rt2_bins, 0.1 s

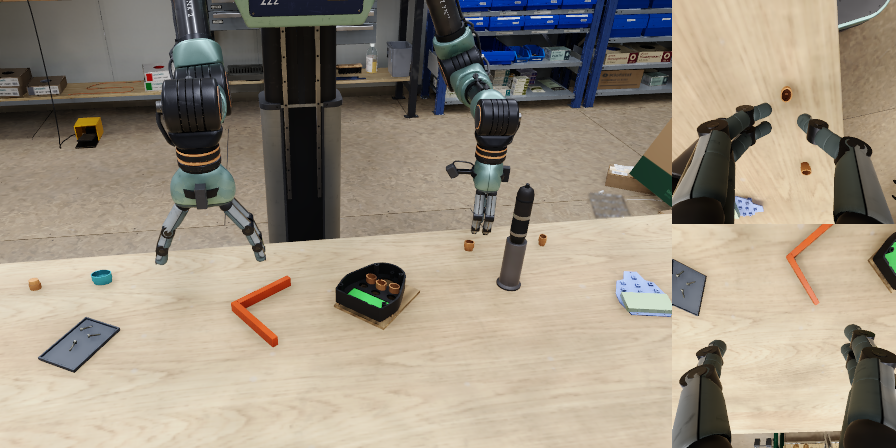R 592 -198 213, 0 0 -100, 0 100 0, 126, tips 0 -75 146, 12 74 147, -12 74 147. L 346 337 74, 1 0 -100, -95 31 -1, 28, tips 0 24 146, 12 -21 147, -12 -21 147. Base. Camera 1356 -115 720, -84 12 -52, 14 99 0

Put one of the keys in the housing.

0 128 128 128 128 128 128 0 128 128 128 128 128 128 128 128 128 127 125 124 128 128 124 199 128 128 128 128 128 128 128 128 128 128 128 128
